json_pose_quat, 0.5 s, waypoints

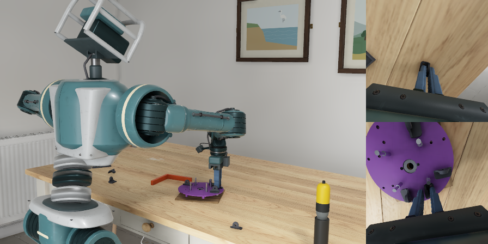R 548 -72 48, 0 0 -100, 91 40 0, 15. L 345 613 19, 0 0 -100, -96 -28 0, 6. Base. Camera -771 -1121 543, 72 68 -14, 68 -73 0
{"right": {"position": [0.548, -0.072, 0.048], "rotation": [0.002, -0.546, -0.838, -0.001], "gripper": 0.015}, "left": {"position": [0.345, 0.613, 0.019], "rotation": [0.000, -0.800, 0.599, -0.002], "gripper": 0.006}, "base": [0.000, 0.000, 0.000]}

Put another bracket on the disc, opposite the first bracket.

{"right": {"position": [0.546, -0.075, 0.080]}, "left": {"position": [0.346, 0.602, 0.060], "rotation": [-0.003, -0.781, 0.624, 0.000], "gripper": 0.000}}
